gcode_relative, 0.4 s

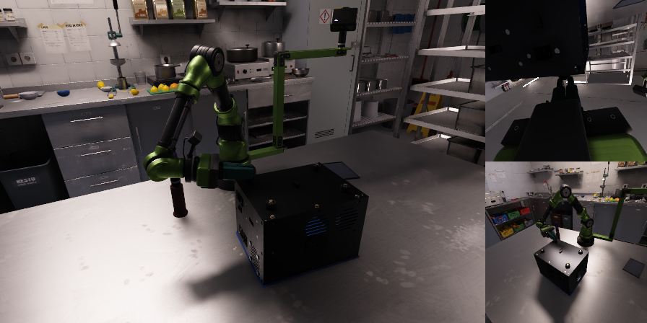R 334 -104 212, 37 92 -13, -93 37 0, 7. Camera 886 -369 524, -83 38 -42, 43 90 -3

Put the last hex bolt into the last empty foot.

G91 G1 X-0.6 Y0.8 Z-2.1 A0.0 B0.0 C0.0 S4.9
